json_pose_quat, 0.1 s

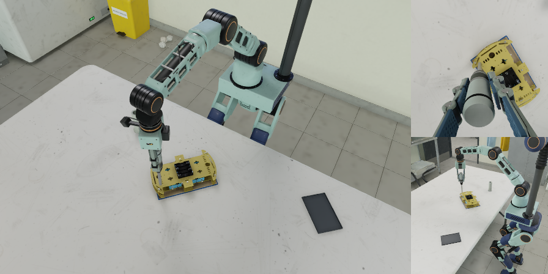R 648 -29 973, -1 0 -100, -87 -50 0, 34. Base. Camera 1087 396 1830, -55 -31 -77, -52 85 3
{"arm": {"position": [0.648, -0.029, 0.973], "rotation": [0.000, 0.866, -0.500, -0.004], "gripper": 0.034}, "base": [0.000, 0.000, 0.000]}

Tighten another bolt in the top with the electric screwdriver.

{"arm": {"position": [0.649, -0.031, 0.973], "rotation": [-0.001, 0.866, -0.500, -0.001], "gripper": 0.020}}
